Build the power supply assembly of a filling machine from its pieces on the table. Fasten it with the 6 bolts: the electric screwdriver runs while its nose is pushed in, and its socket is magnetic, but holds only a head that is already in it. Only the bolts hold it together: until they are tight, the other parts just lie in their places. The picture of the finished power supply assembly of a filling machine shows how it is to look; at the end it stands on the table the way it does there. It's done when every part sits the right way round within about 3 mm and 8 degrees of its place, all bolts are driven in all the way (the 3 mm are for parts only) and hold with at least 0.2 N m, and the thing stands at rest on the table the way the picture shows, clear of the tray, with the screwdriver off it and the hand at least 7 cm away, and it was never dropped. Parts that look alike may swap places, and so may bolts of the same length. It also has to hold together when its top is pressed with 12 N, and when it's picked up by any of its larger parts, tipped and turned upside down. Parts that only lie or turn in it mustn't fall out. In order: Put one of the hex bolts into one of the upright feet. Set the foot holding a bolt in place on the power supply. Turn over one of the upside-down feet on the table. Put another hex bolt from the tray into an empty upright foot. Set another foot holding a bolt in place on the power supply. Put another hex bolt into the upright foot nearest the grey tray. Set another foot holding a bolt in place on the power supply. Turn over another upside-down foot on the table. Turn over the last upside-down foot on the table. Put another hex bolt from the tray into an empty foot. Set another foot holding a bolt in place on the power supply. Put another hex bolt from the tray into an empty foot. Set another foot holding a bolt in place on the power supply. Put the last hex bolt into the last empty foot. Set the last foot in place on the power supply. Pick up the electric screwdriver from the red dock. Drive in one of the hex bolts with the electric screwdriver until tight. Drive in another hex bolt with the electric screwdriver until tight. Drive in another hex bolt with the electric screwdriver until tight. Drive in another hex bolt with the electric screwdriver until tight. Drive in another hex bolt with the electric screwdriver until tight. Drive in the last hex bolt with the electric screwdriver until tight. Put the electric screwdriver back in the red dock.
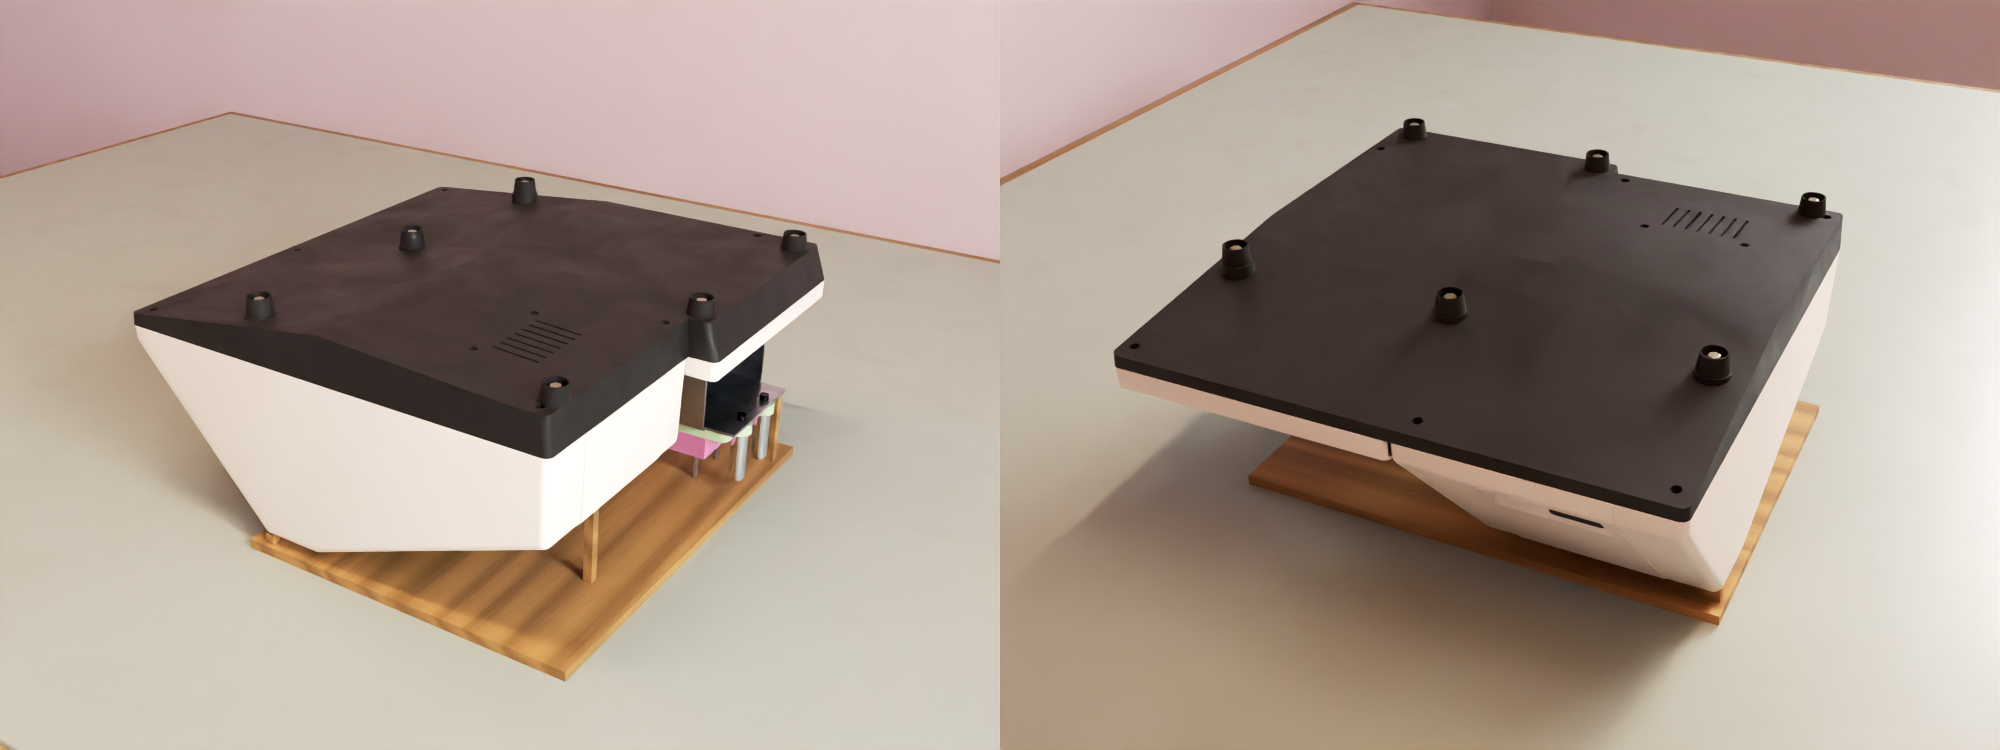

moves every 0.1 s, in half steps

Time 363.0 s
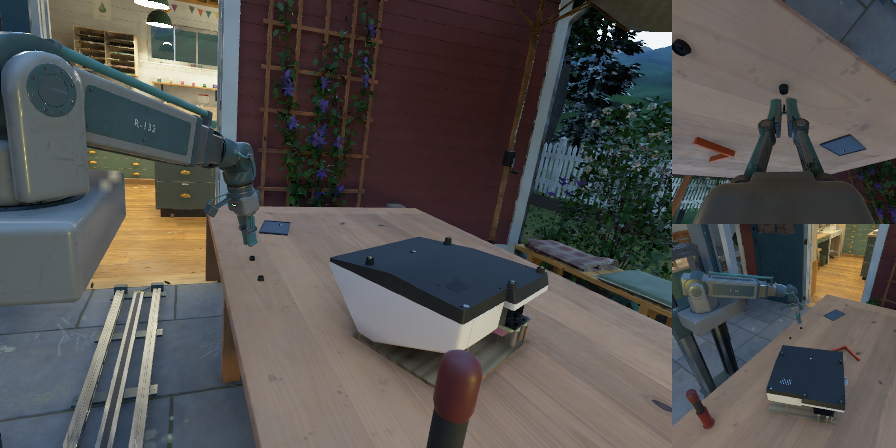C516 R451586501516597519423500564006e435525467

R500500500
hold
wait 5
R499510502
R499520502
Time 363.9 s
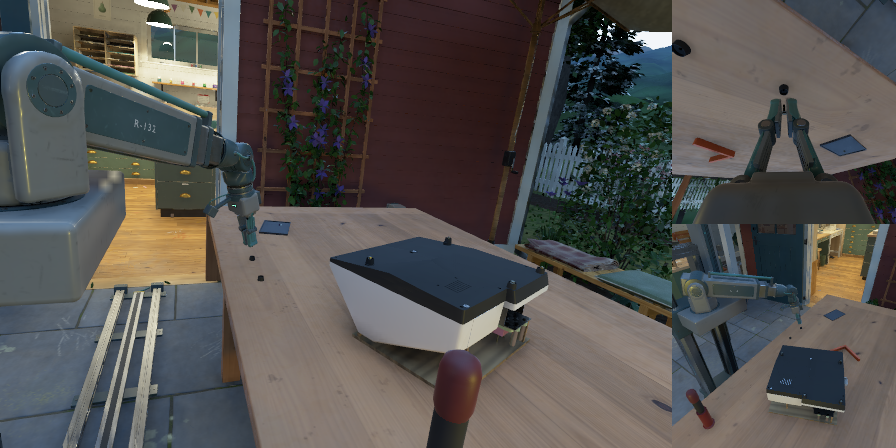C516 R451587501516597519423500564006e435525468

R499530502
R501532503
R501530503
R500526500
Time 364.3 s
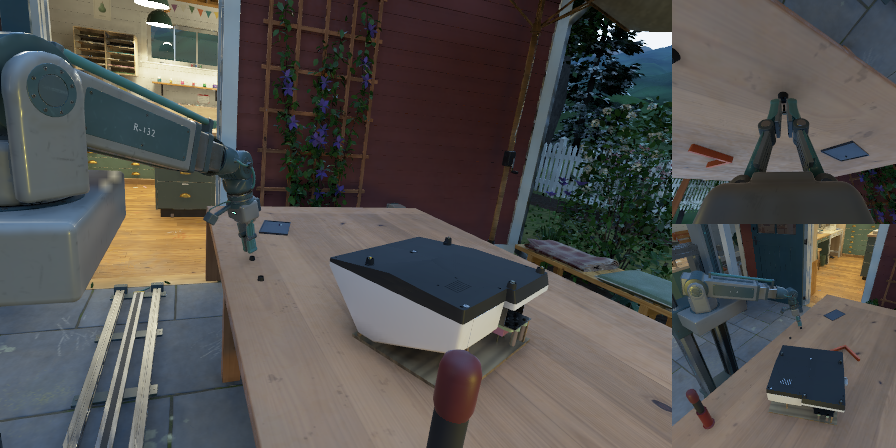C516 R451592502516597519423500564006e435529468

R500520500
R500514500
hold
hold
